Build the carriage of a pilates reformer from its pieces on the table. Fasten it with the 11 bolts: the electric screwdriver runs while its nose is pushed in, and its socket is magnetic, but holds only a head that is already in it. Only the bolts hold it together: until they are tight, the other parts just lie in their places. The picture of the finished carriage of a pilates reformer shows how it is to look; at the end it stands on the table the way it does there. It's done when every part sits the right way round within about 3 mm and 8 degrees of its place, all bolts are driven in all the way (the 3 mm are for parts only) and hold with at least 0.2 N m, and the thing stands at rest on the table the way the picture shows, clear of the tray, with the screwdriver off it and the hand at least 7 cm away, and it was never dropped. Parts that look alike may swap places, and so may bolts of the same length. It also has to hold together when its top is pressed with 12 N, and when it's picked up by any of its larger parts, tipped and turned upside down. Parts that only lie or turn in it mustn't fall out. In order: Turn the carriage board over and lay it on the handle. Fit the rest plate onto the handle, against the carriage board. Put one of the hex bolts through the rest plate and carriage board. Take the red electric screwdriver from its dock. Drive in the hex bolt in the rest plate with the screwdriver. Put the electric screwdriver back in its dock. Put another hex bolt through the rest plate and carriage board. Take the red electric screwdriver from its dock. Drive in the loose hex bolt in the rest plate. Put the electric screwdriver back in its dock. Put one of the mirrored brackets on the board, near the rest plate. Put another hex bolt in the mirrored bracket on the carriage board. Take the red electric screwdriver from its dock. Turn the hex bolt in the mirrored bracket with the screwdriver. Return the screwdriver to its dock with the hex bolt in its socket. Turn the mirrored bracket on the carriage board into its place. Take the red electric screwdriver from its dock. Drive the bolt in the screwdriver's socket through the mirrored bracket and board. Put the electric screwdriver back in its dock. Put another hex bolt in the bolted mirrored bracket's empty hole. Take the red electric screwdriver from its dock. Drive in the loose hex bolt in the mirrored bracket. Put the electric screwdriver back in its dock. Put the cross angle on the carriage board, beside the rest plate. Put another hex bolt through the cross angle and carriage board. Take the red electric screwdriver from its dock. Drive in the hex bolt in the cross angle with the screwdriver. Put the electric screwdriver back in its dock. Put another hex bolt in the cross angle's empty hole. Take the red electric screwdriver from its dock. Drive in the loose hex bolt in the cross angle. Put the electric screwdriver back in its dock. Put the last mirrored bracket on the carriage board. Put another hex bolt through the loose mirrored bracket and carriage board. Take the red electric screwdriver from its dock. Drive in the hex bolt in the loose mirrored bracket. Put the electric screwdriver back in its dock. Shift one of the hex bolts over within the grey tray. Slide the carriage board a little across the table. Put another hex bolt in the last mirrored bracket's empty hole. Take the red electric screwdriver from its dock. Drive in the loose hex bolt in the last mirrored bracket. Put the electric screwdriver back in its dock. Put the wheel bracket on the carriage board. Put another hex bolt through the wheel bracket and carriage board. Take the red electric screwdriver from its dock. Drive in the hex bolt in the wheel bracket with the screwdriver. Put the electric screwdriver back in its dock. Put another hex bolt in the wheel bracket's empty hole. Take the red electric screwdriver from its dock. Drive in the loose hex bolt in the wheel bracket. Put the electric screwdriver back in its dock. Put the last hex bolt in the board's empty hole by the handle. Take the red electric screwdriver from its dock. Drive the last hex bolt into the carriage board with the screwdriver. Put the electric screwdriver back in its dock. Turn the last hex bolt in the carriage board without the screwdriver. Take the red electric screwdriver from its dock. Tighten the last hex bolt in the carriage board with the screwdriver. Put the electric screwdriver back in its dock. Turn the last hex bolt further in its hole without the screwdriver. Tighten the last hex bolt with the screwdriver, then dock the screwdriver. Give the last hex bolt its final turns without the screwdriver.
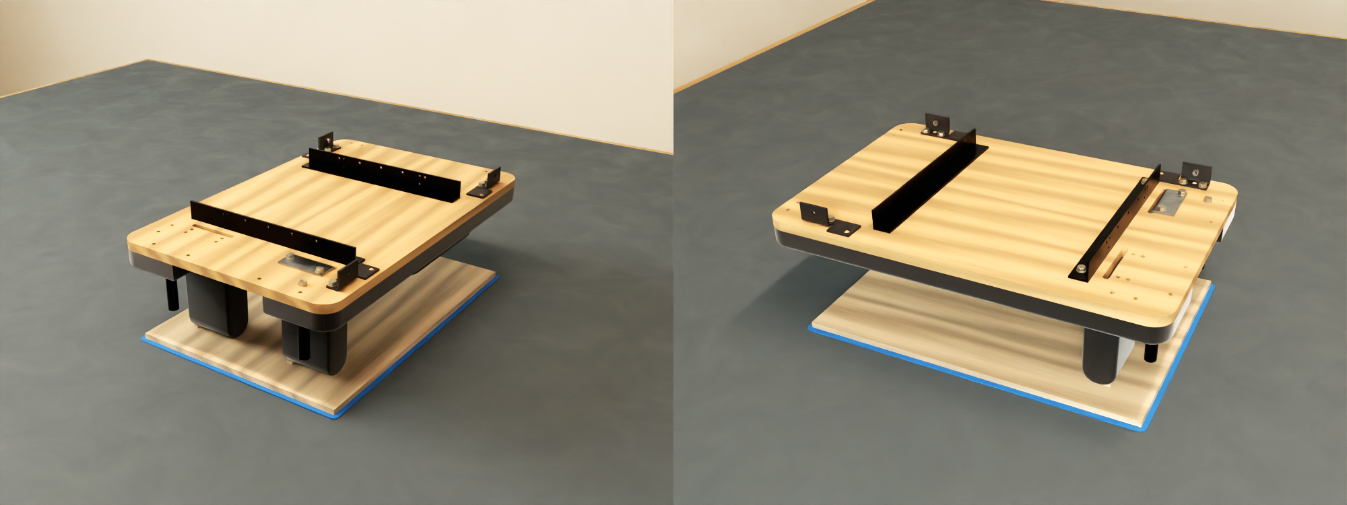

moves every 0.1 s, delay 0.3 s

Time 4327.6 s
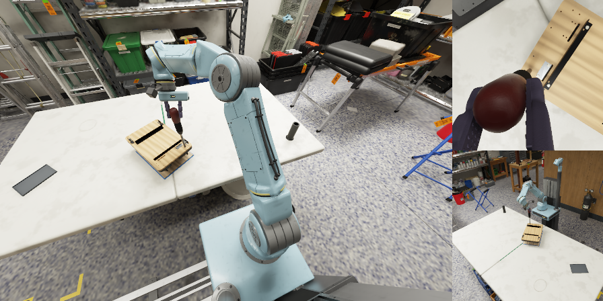C552 R448595368501587451400499496035e507542338

hold
hold
hold
hold
hold
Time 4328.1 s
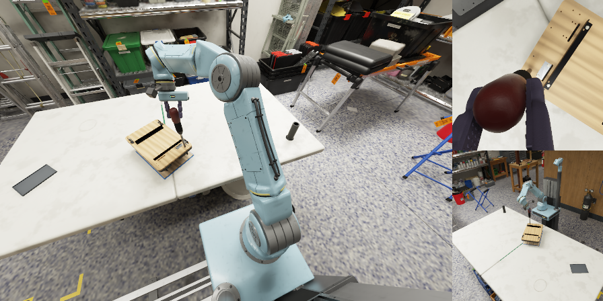C552 R448595368501587451400499496035e507542338

hold
hold
hold
hold
hold
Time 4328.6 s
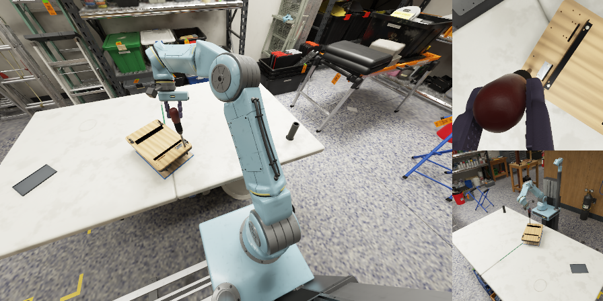C552 R448595368501587451400499496035e507542338

hold
hold
hold
hold
hold
